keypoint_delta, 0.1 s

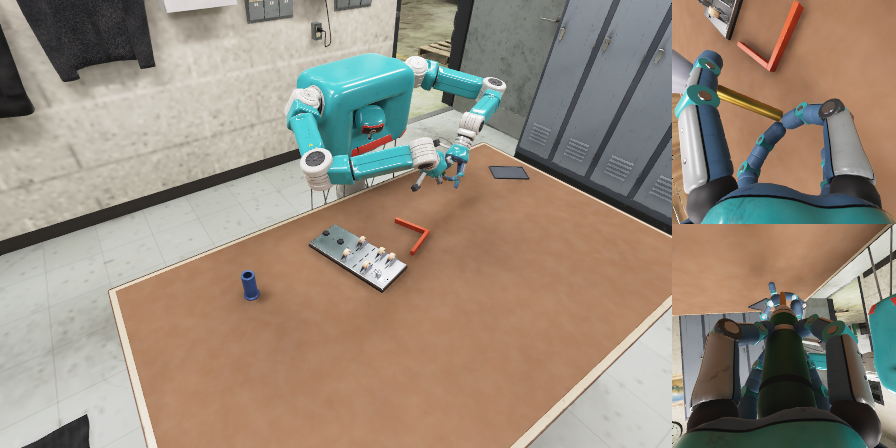R 328 648 1039, 44 63 64, -18 -63 75, 28, tips 0 -21 121, 22 0 122, 0 20 123, -19 0 122. L 395 748 1127, -38 76 -52, -64 19 74, 1, tips 0 7 111, 75 0 122, 0 -7 111, -75 0 122. Base. Camera 895, 0 65 76, 100 0 0

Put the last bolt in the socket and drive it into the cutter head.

R495492492497490512502508489t500529481i457503463m500456460r541503462 L506508510493502507505500494t500504500i503500499m500496500r497500499 B500500500
